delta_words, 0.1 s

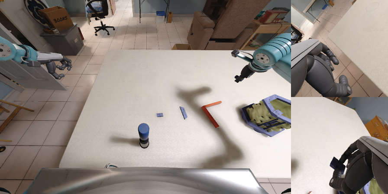R 476 358 354, 0 100 -1, 85 1 53, 7, tips 17 32 106, 18 63 107, 6 44 66. L -394 333 374, 0 100 0, -19 0 -98, 19, tips 17 -24 106, 17 -71 108, 6 -44 74. Base. Head 0 55. Camera 523, 0 82 57, 100 0 0

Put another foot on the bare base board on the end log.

R right 49 down 1 near 14 cw 11 close 4t500502499i500497500m500500500 L right 0 close 1t500500500i500500500m500500500 B500500500
